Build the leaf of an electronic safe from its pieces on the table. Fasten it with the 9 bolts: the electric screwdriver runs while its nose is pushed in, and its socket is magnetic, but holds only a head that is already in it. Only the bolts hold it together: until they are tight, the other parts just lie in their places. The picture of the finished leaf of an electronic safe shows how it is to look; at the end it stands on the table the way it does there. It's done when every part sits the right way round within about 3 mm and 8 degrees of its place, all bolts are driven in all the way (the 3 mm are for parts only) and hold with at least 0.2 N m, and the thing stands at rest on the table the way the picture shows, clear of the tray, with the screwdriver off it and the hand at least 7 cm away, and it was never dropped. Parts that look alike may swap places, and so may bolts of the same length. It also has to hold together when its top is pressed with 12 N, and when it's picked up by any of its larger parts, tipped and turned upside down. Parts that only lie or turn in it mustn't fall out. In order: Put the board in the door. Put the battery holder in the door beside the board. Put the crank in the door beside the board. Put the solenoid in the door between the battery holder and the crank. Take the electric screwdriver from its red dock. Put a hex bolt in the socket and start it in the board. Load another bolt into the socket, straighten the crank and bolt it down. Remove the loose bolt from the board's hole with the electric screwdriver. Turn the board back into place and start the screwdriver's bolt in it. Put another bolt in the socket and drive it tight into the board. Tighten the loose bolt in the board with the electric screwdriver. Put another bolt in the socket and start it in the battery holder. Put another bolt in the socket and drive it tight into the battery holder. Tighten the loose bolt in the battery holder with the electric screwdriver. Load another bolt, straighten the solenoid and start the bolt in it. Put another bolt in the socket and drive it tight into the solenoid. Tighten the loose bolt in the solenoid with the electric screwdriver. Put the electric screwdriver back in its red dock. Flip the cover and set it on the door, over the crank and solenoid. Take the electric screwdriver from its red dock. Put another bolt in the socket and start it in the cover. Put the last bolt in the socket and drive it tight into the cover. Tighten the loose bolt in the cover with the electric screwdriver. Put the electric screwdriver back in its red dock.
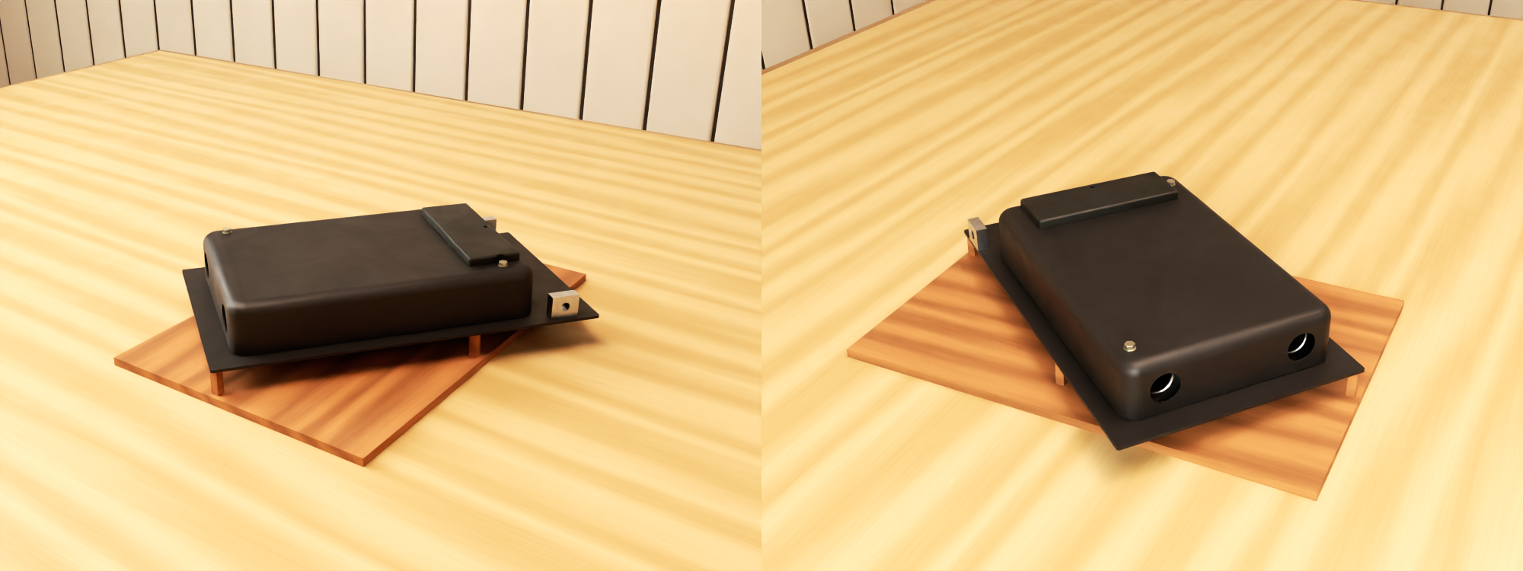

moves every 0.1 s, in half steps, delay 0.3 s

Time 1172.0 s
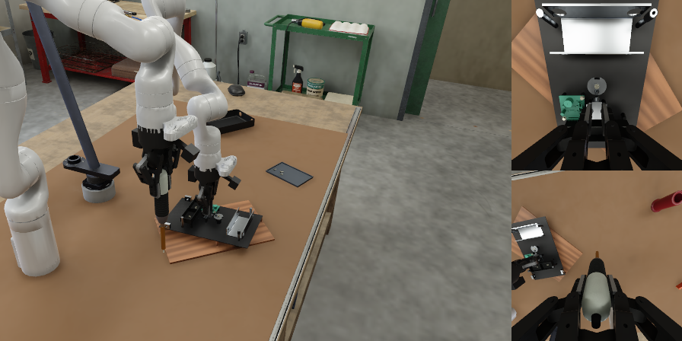C531 R457636448500600501455501410031e382534459 L476694511500600500473500404014e442558554

hold
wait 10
L500502500
L502504500500498502500
L500504500
L500502500
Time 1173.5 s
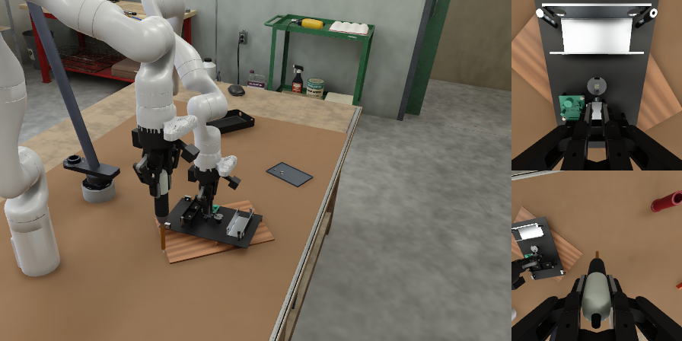C531 R457636448500600501455501410031e382534459 L476694511500600500473500404014e442558554

L500500500
hold
hold
hold
hold
hold
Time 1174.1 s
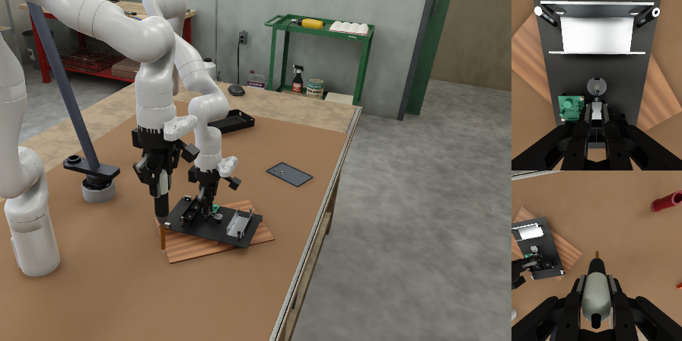C531 R457636448500600501455501410031e382534459 L476694511499600500474499404014e443558554

hold
hold
hold
hold
hold
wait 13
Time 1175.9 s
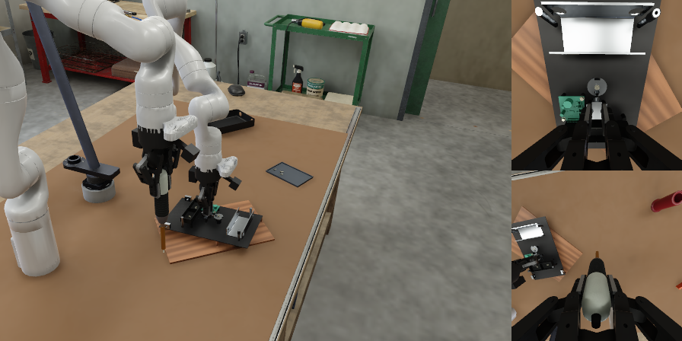C531 R457636448500600501455501410031e382534459 L476694511499600500474499404014e443558554

hold
hold
L502500498
hold
hold
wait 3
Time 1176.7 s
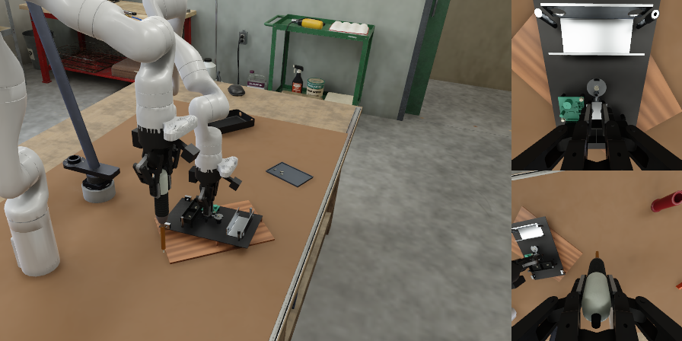C531 R457636448500600501455501410031e382534459 L476694511499600500474499404014e443558554

hold
hold
hold
hold
hold
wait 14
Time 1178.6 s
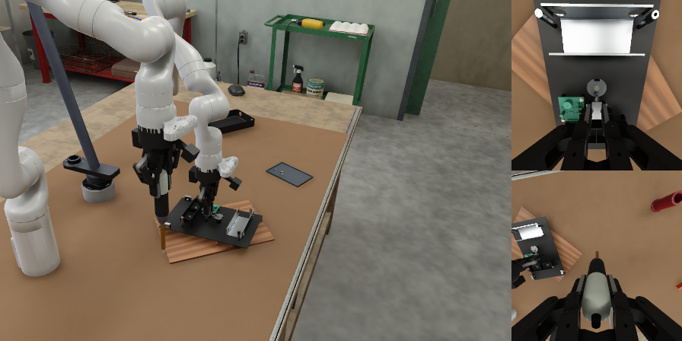C531 R457636448500600501455501410031e382534459 L476694511499600500474499404014e443558554

hold
hold
hold
hold
hold
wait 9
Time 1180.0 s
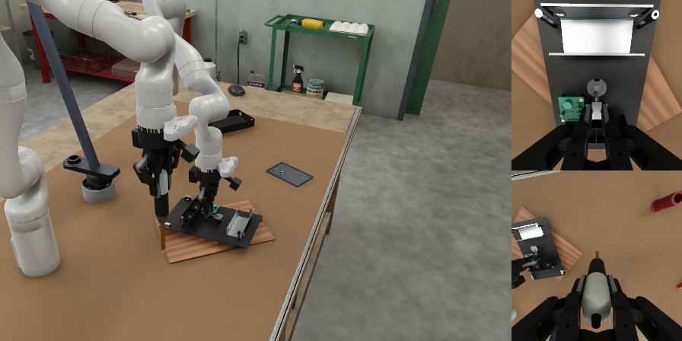C531 R457636448500600501455501410031e382534459 L476694511499600500474499404014e443558554

hold
hold
hold
hold
hold
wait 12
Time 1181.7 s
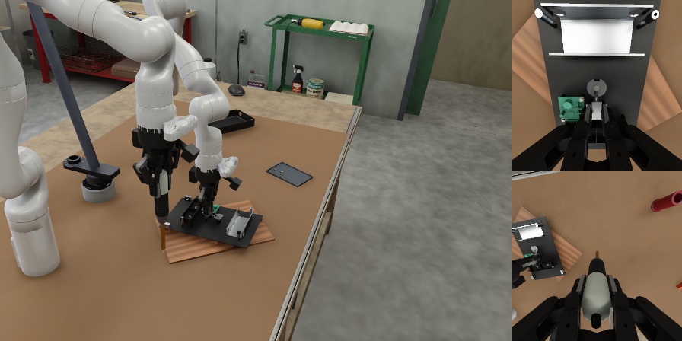C531 R457636448500600501455501410031e382534459 L476694511499600500474499404014e443558554

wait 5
L500500500500500500514
L500500500500500500506
hold
hold
hold
hold
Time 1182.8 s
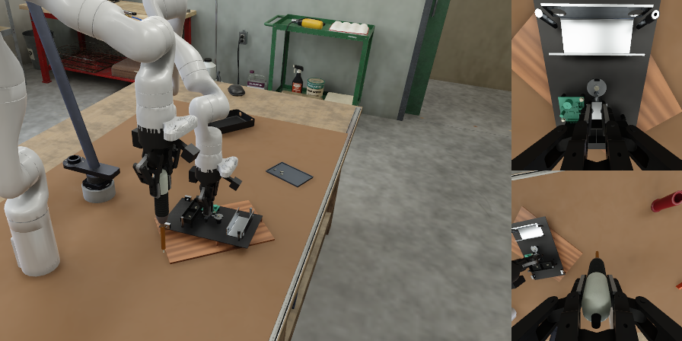C531 R457636448500600501455501410031e382534459 L476694511499600500474499404021e443558554

hold
hold
hold
hold
hold
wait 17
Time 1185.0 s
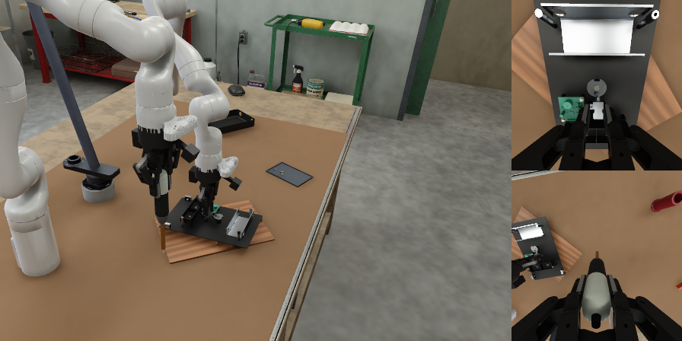C531 R457636448500600501455501410031e382534459 L476694511499600500474499404020e443558554

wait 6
L500496500
L500492500
L500480500
L500470500
R500498502 L504454503500504500500
R501498504 L505444509500506500489
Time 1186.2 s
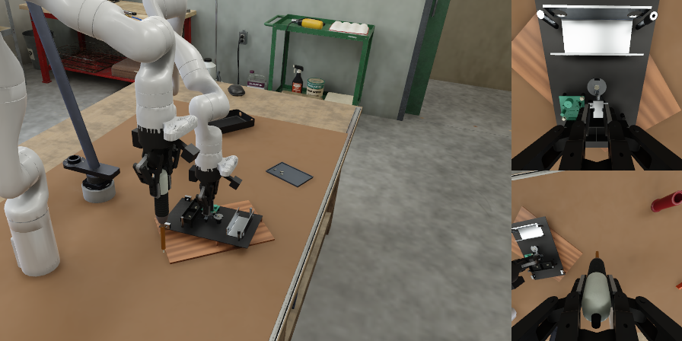C531 R457636448500600501455501410031e382534459 L476693511499600500474499404020e443558554

R506500517 L515444520500516502500
R510502532 L526456536503530504500
R515506550 L539476554505544507500e547486541
R520508563 L544494564505554507500e570490548
R523510572 L553506576505560507500e586496554
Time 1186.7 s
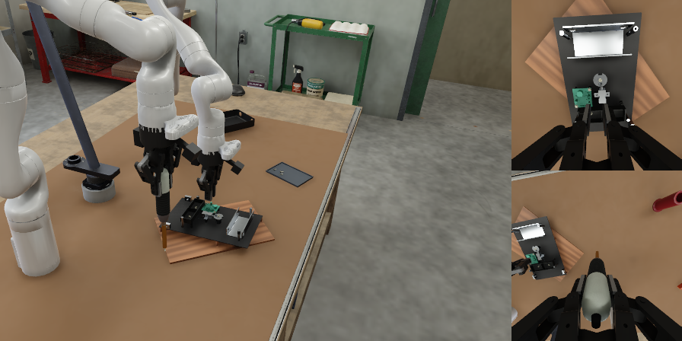C531 R458636450500600501455501411031e382534460 L478681514498600500465499406009e442552562

R524508576500500498500 L554508576505564507500e587500556
R525508582 L558510578507564507500e585506556
R527510584 L556514580509566507500e583512557
R525508582 L556512578509564505500e577512559
R524506578 L555510574508560503500e569514560
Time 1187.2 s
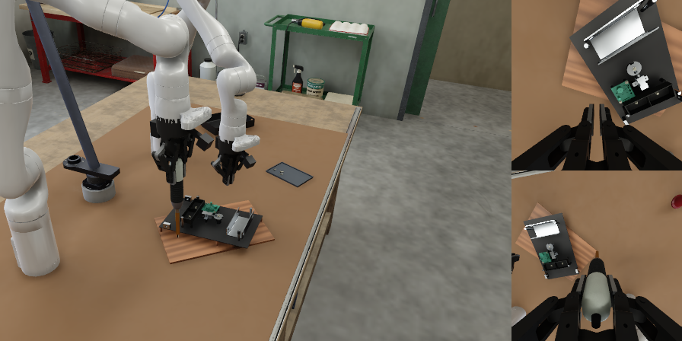C531 R463638468501600500455501411031e387535461 L491680532495600507423500436008e459550575

R523506574 L551510571508558503500
R521508571 L551510571508558501500e533506541
R523508574500500498500 L551510571510558499500
R523508574 L553510574510558499500
R524508576 L553510574508560497500
